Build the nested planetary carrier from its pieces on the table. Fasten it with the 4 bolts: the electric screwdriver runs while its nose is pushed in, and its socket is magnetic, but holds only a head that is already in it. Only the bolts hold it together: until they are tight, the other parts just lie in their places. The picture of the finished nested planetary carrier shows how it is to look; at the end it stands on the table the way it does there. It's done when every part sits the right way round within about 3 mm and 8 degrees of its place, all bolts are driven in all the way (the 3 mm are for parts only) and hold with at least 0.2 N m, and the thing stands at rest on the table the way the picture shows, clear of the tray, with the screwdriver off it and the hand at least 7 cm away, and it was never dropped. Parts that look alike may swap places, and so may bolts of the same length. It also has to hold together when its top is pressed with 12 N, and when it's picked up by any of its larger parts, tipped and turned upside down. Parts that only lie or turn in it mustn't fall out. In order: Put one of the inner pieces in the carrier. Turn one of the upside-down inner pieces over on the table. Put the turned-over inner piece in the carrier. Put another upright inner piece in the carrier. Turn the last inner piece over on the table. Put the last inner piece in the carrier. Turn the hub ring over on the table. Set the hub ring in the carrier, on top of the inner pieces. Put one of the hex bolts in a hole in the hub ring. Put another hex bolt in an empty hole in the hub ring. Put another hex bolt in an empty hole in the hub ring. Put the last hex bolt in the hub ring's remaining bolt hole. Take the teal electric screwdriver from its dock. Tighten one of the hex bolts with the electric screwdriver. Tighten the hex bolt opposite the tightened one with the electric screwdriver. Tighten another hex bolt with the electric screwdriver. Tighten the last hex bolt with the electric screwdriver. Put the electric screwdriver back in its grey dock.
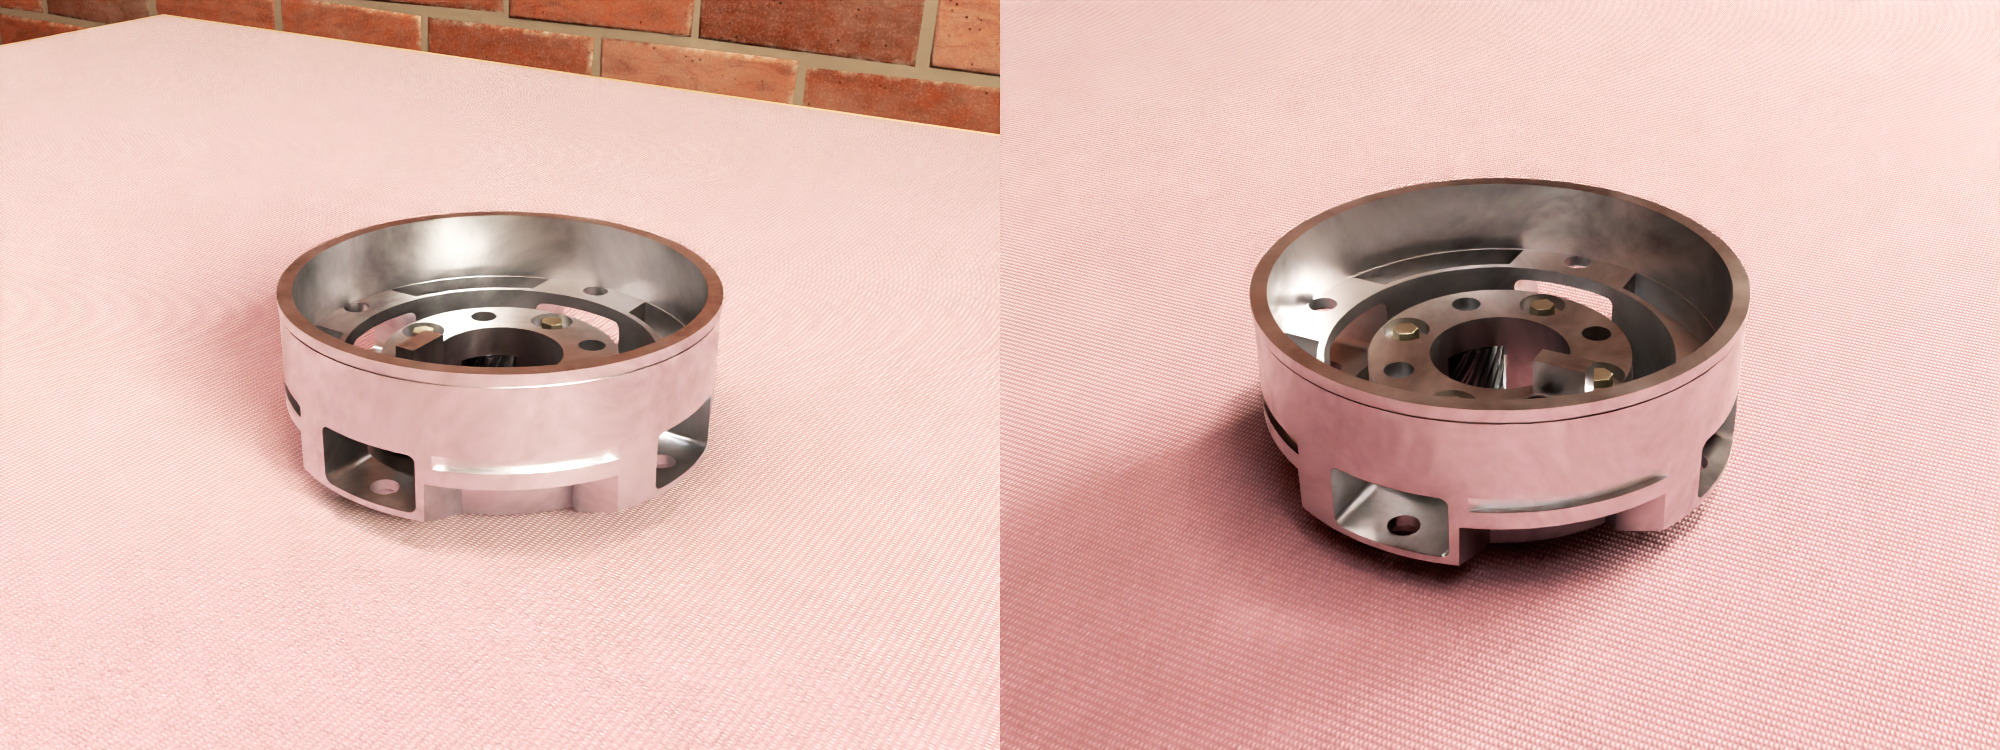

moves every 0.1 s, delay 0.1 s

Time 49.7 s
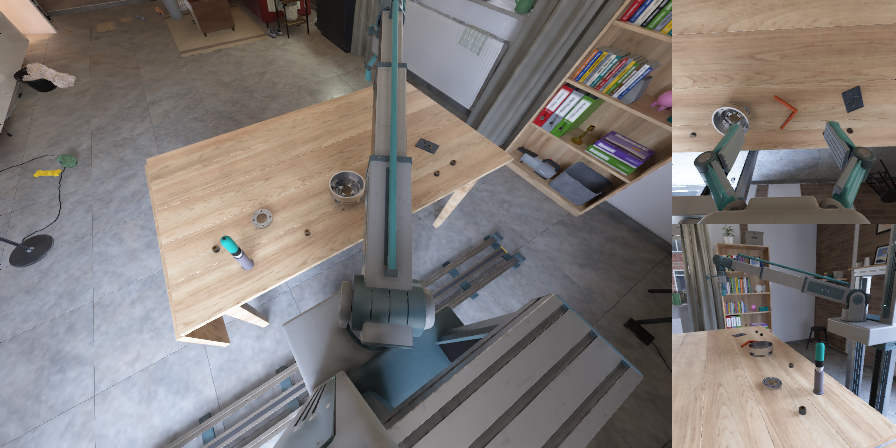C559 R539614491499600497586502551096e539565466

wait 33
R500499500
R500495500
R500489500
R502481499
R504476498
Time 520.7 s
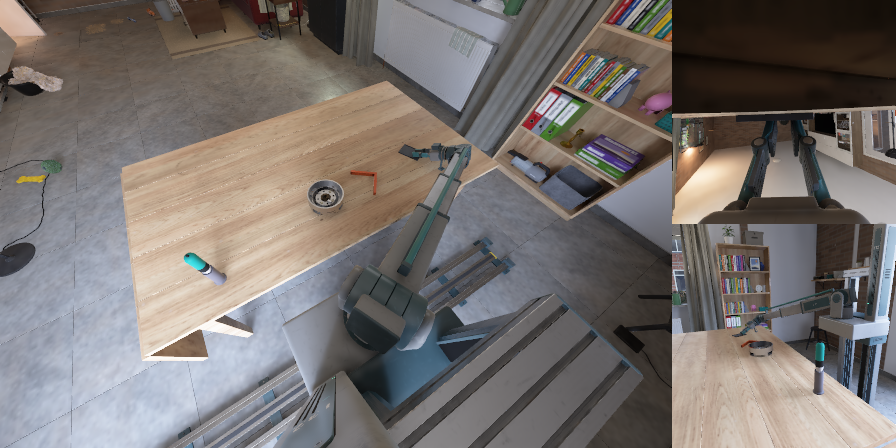C559 R610705486432545557437503422018e633671434

R500500500
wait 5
R501500500500500500491
R501500500500500500491
R501500500500500500491
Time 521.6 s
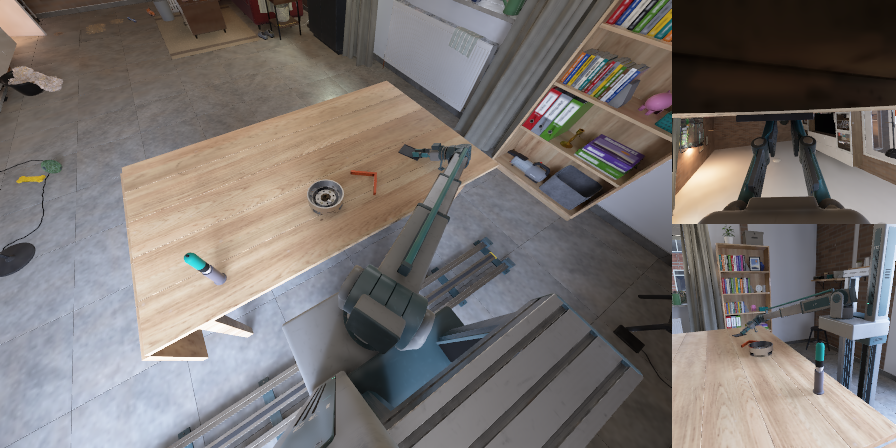C559 R610705486432546557437503422018e633671434

R500500500500500500484
hold
hold
hold
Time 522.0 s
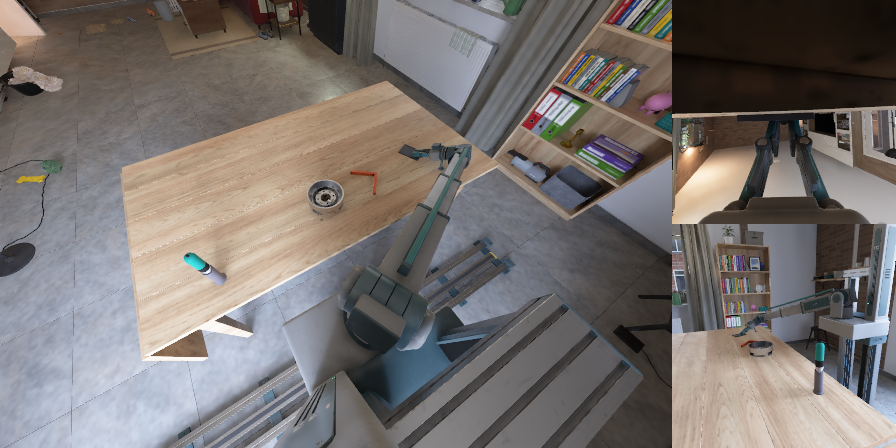C559 R611705486432546557437503422011e633671434

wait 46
R500499500
R500495500
R498489499
R494480497499500499500
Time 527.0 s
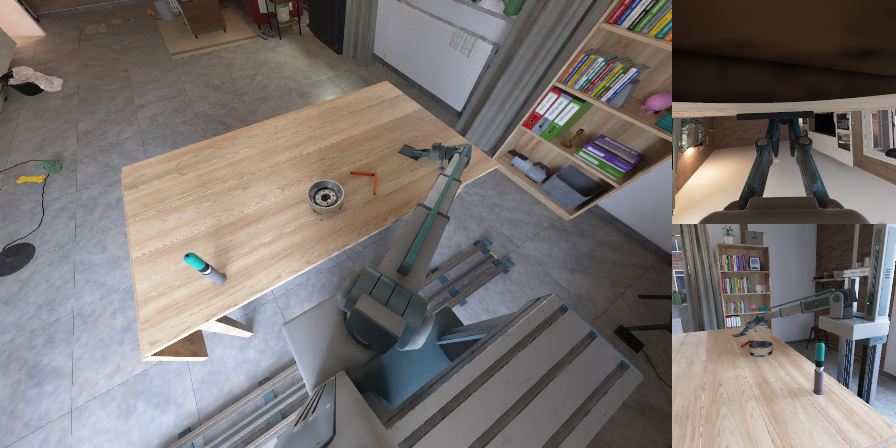C559 R611704486432546557437503422011e633670434

R486472493498500497500
R474468487496500494500
R463467480494500491500
R454469475493499489500
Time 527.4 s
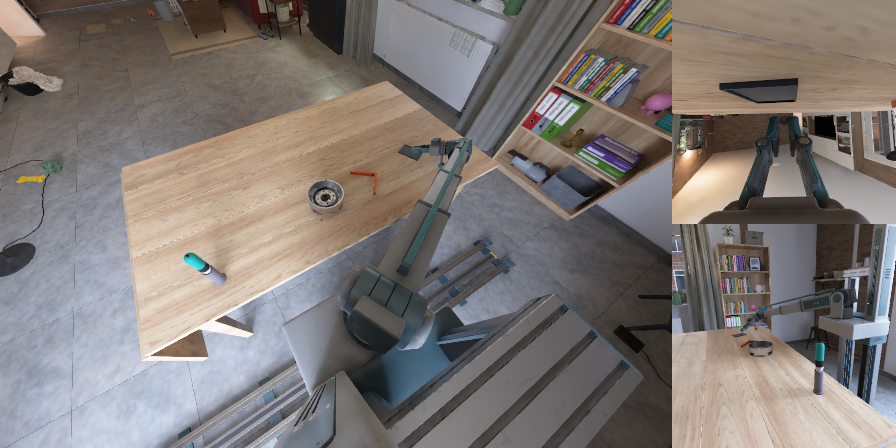C559 R604695483434551555437504422011e625659431

R450470472492499489500
R448473470491500488500
R447475470491500488500
R445478468491500488500
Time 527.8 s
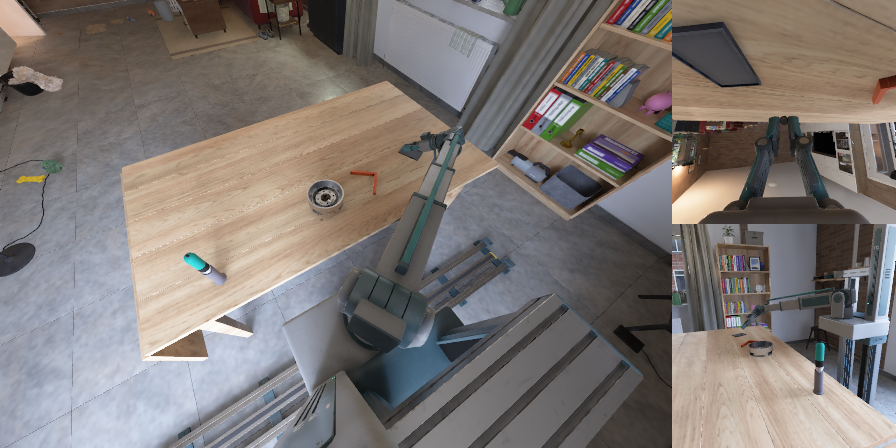C559 R588685473442564550438505422011e606644424

R445481468491499488500
R444486468490499488500
R444490468490499488500
R443494468491499488500
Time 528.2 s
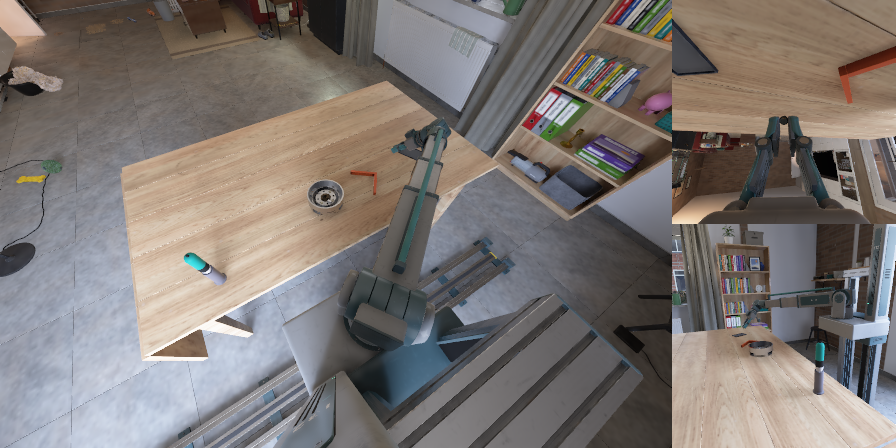C559 R570680463451576542439505421011e585633417

R441498467491499488500
R441500466491499488500
R441501464491500488500
R442501464491500488500
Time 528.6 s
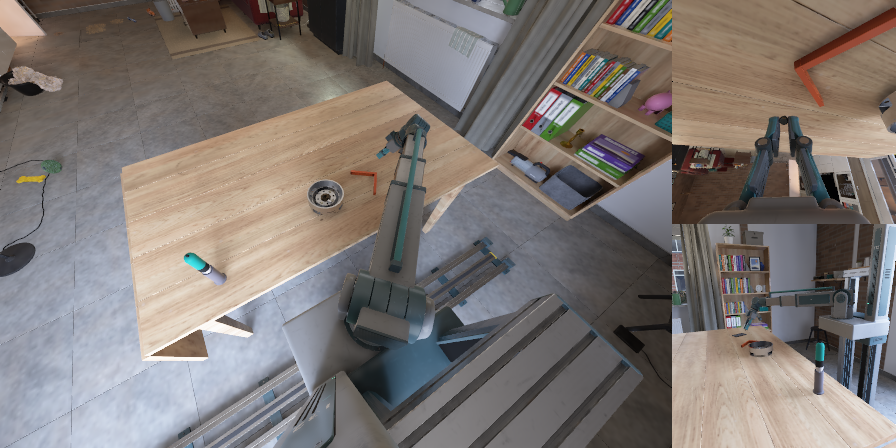C559 R551679452462586534441505420011e563628410

R442500465491499488500
R442500467490499488500
R442501467490499488500
R442502466490500489500
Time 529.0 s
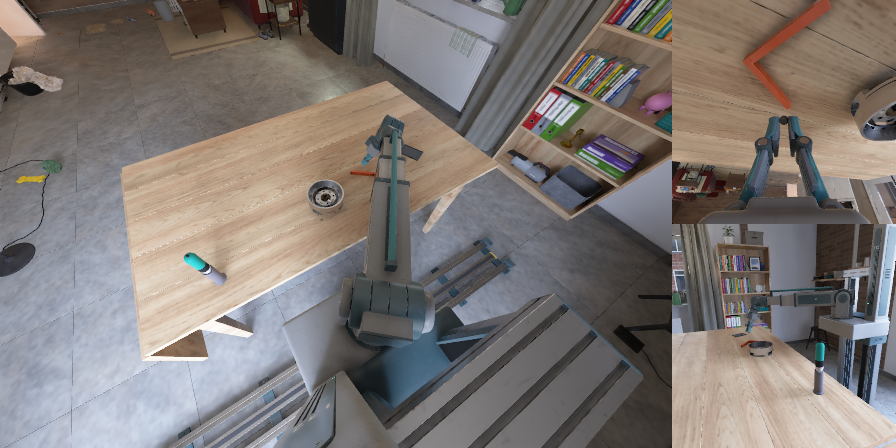C559 R533679441474594524442505419011e541625403

R443503465491499489500
R443503465491499489500
R442503466491499488500
R442504467490499488500
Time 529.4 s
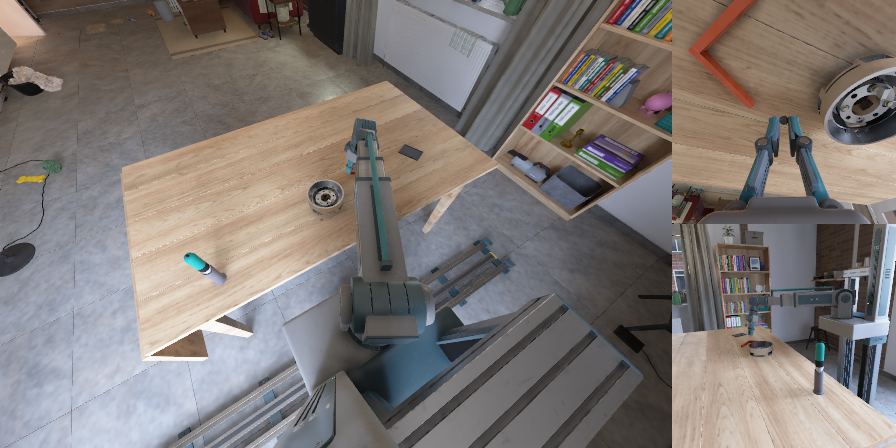C559 R514679430486598515443504418011e520624397

R442505467490500488500
R443506467490500489500
R445506468491499489500
R450505471492499490500
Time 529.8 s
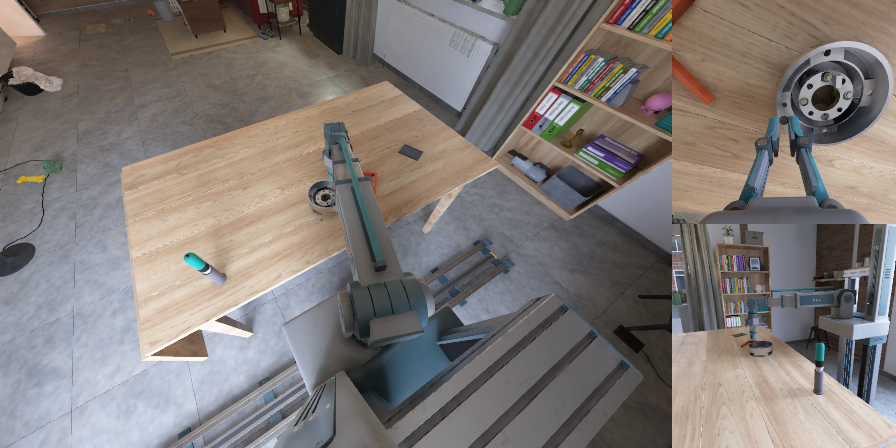C559 R496681419500600504444503417011e499624393

R457504476493499492500
R468503483495500494500
R479502488496500496500
R488501493
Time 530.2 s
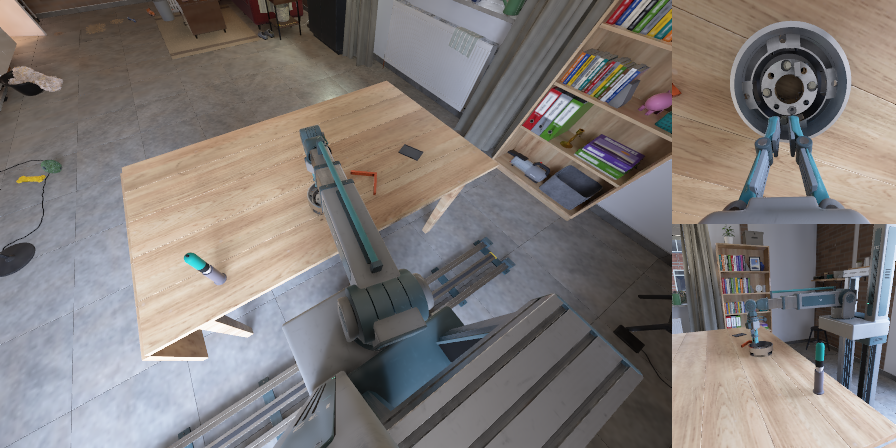C559 R484682413508600498445503417011e485626391

hold
R498500499
hold
hold
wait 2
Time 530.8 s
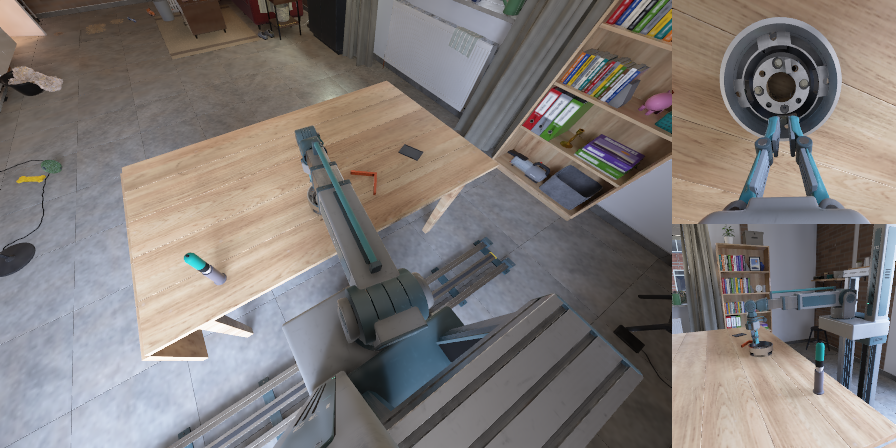C559 R483682412509600497445502417011e484626391

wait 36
R500502500
R499505501
R499506501
R499507500
R500507500
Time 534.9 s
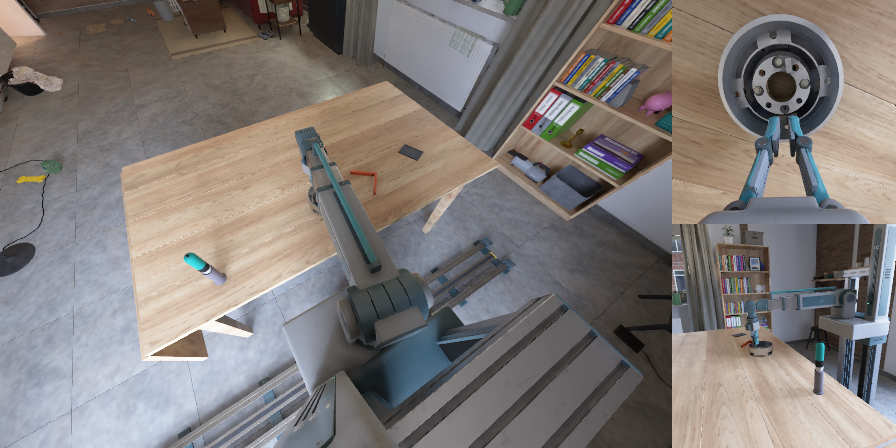C559 R482683412509600497445502417011e483627391

R500507500
R500507500
R500507500
R500507500
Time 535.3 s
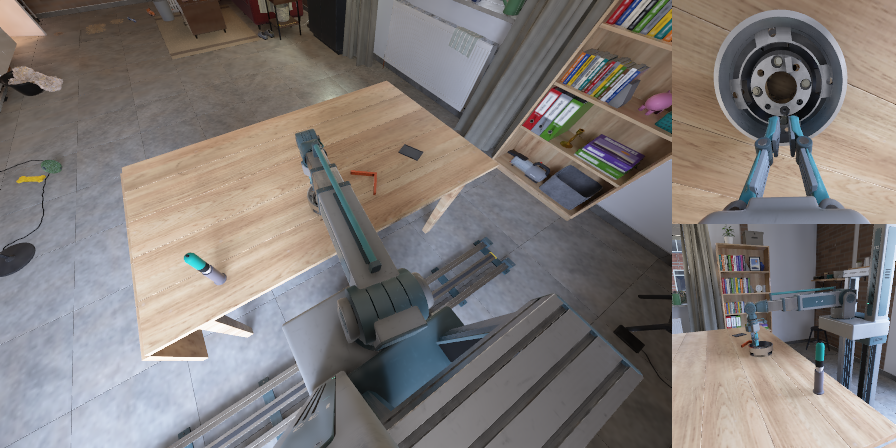C559 R482686412509600497445502417011e483629391

R500507500
R500507501
R500507500
R500507500
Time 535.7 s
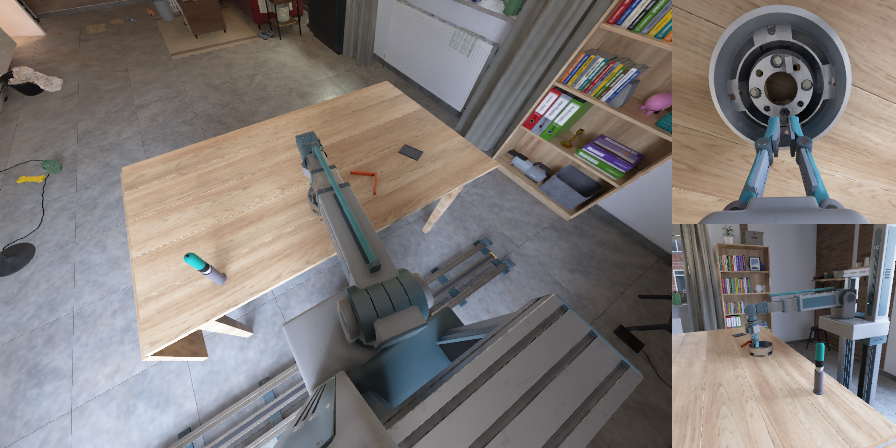C559 R482688412509600497445502417011e483631391

R500507500
R500507500
R500507500
R500507499
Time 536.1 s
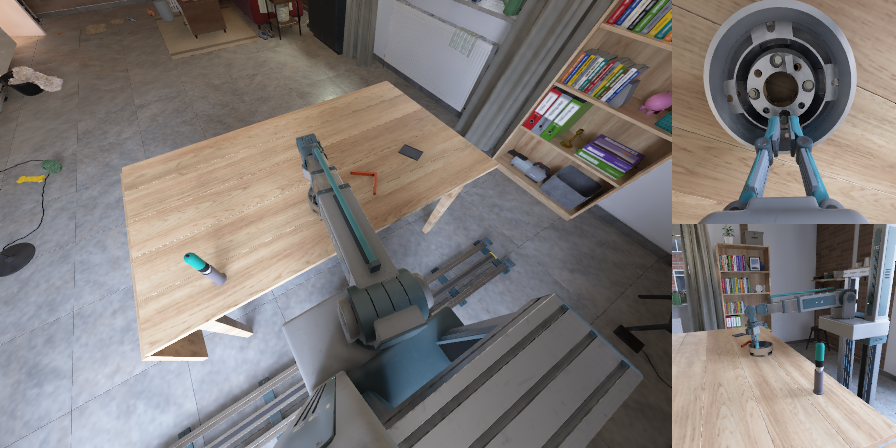C559 R482690412509600497445502417011e483633391

R500507499
R500505500
R500504500
R500503500
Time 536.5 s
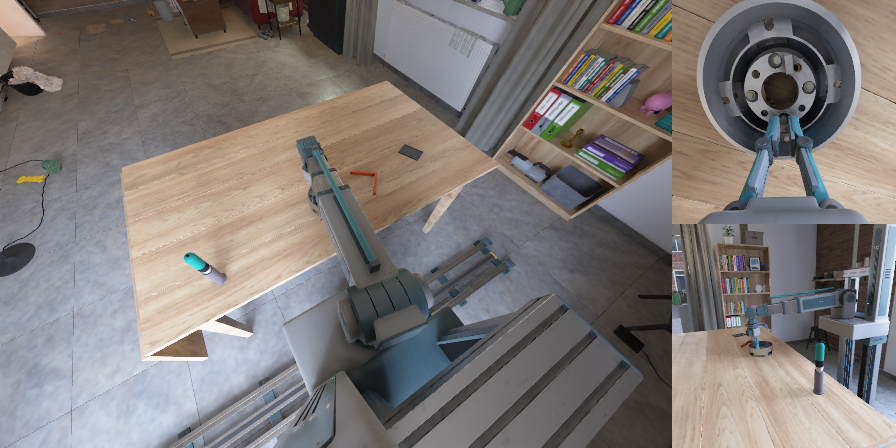C559 R482692412509600497445502417011e483634391

R500503500
R500503500
R499502500
R499502500
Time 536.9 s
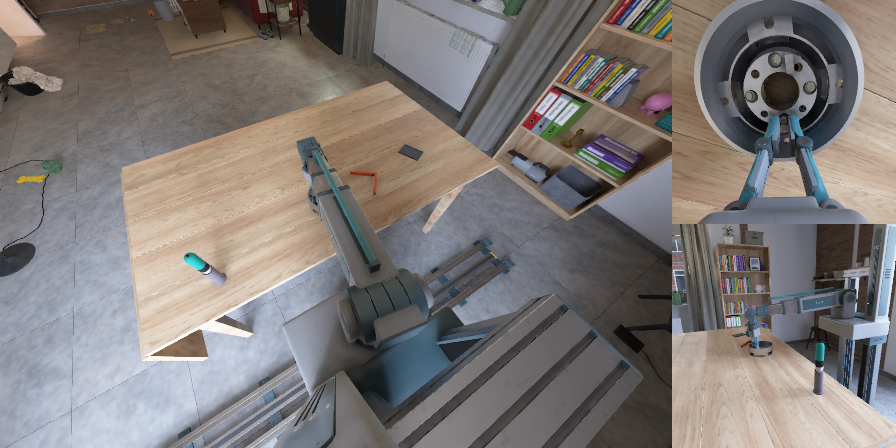C559 R482693412509600497445502417011e483635391

R499502500
hold
hold
hold
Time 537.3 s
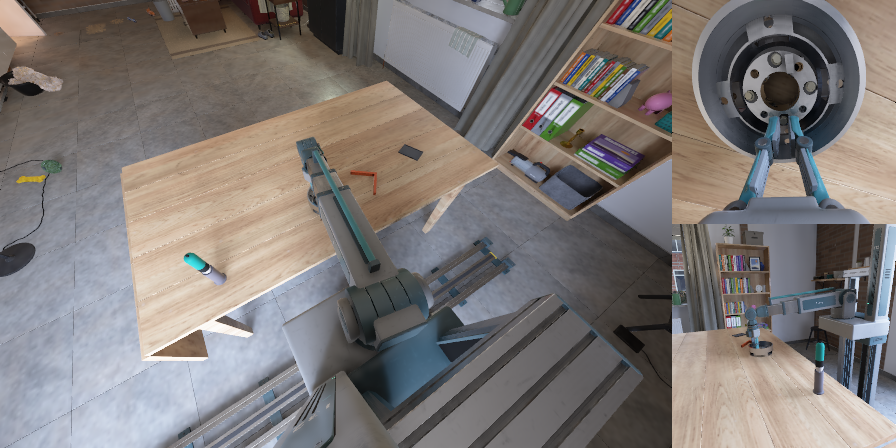C559 R482693412509600497445502417011e483636391

hold
hold
hold
R500500500500500500515
